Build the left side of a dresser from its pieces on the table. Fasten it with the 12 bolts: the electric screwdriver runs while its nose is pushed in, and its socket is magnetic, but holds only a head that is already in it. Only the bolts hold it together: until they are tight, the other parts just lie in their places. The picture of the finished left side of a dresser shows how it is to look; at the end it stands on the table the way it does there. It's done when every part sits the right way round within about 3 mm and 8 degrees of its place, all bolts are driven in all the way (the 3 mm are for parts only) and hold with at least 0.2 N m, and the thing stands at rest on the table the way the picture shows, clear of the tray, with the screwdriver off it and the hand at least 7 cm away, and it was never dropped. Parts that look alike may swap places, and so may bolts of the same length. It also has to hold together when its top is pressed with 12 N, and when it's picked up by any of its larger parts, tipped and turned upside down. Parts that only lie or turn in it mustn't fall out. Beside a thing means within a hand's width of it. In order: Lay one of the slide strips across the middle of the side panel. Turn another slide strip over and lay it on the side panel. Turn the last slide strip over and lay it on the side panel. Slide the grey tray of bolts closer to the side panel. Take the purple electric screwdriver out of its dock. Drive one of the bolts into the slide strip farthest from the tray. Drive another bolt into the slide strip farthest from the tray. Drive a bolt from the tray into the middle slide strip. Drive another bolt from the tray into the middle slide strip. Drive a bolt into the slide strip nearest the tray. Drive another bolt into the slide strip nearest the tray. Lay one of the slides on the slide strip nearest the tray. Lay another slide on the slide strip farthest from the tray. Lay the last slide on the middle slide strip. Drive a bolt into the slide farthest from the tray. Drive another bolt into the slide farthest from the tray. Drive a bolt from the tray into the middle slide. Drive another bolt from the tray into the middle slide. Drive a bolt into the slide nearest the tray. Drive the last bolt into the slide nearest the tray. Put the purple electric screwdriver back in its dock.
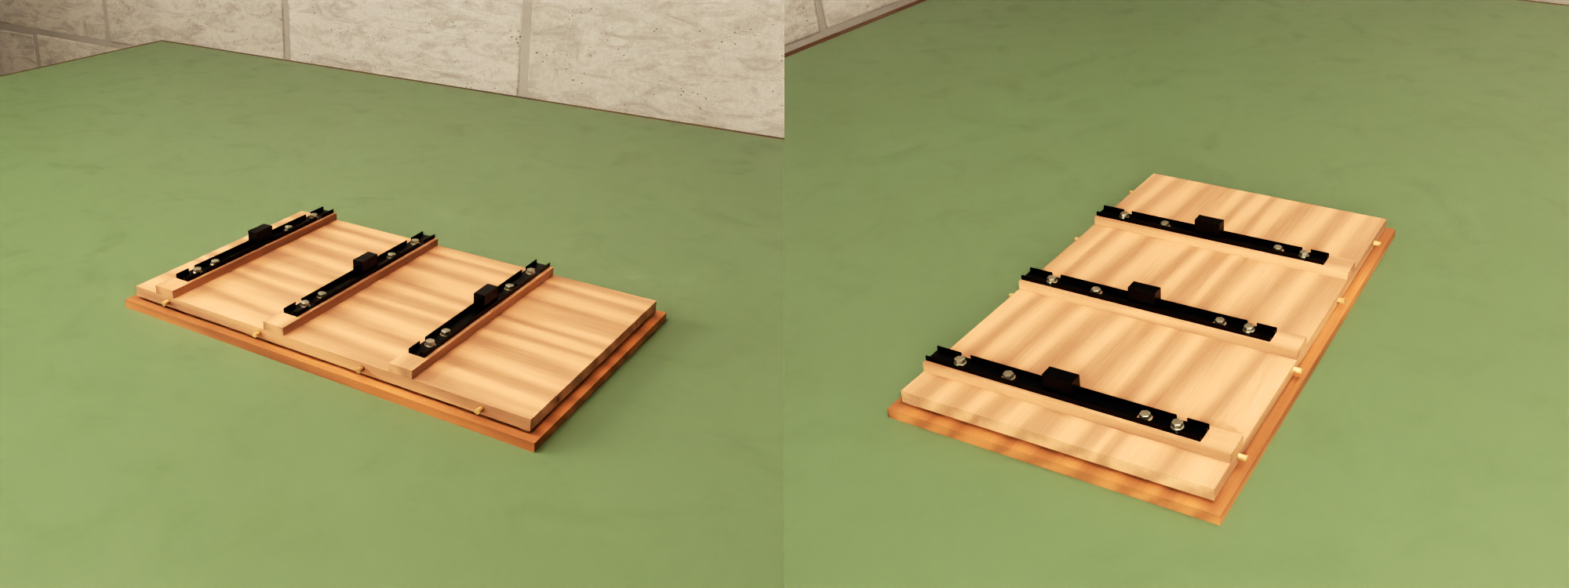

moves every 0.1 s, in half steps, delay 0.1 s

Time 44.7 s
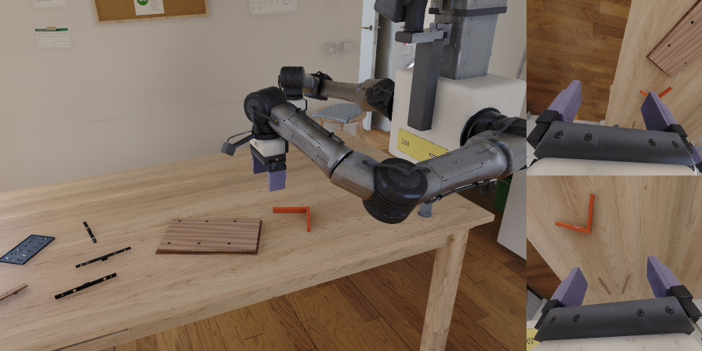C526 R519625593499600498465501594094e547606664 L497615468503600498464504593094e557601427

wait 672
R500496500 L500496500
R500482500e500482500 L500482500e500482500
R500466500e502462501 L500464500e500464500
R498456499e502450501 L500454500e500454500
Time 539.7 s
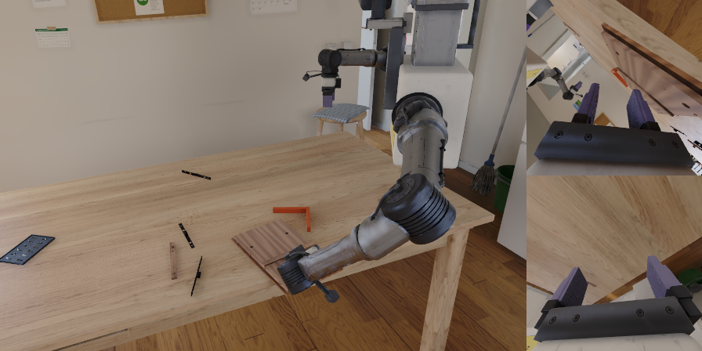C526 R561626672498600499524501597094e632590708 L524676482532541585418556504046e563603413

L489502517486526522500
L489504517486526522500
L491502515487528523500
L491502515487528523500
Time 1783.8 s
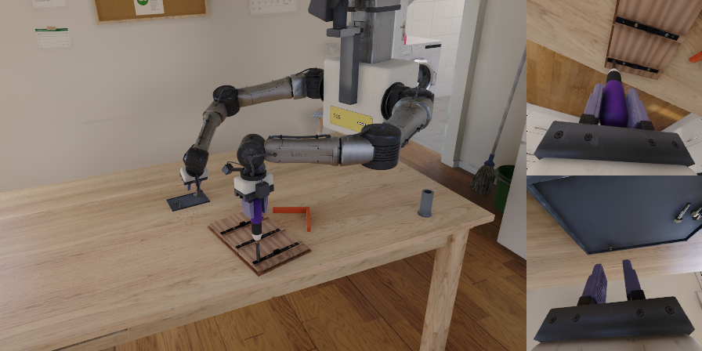C526 R416685614473583549412500452028e453615661 L485652491498600496579504561034e567604495

L500498497
L498498499
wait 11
L499496502
hold
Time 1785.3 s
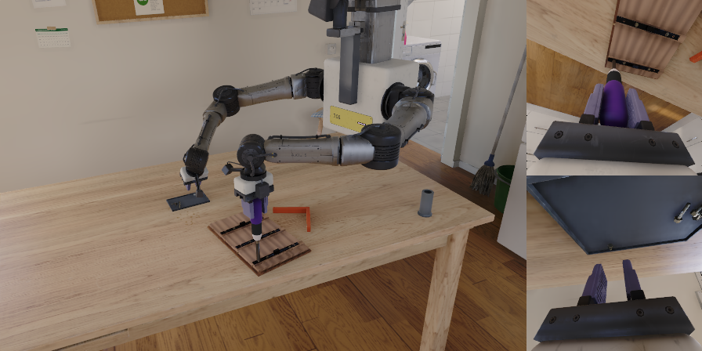C526 R416685614473583549412500452028e453615661 L485652490498600496579504561034e567604495

L499498502
L500500500
hold
hold
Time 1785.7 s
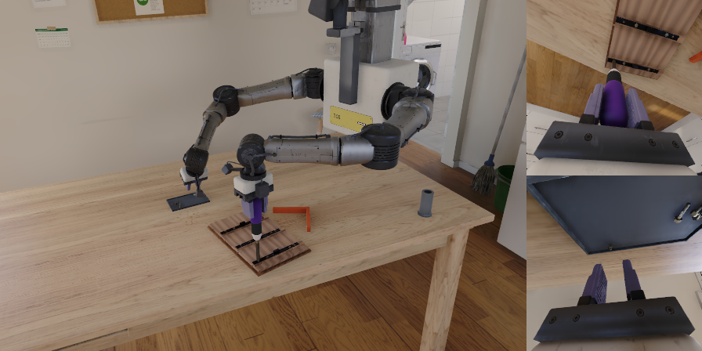C526 R416685614473583549412500452028e453615661 L484652491498600496579504561034e567604495

L501498498
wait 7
L500500500
L500506500
L500510500
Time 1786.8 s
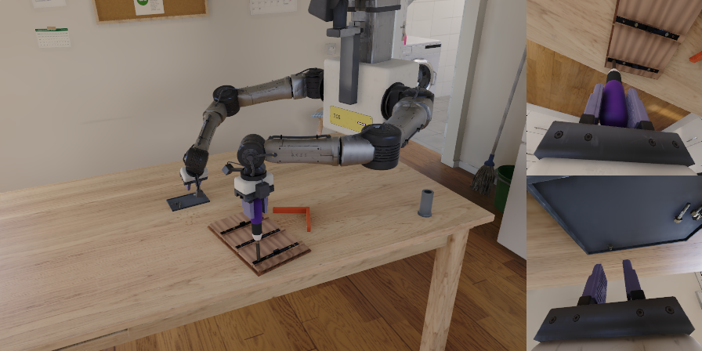C526 R416685614473583549412500452028e453615661 L485652491498600495579504561034e567605495

L499512502
hold
L500510500500500500500
hold
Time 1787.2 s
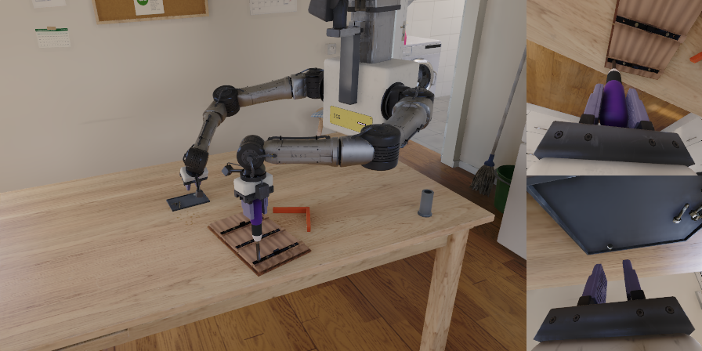C526 R416685614473583549412500452028e453615661 L484652491499600495579504561034e567605495

hold
hold
hold
hold
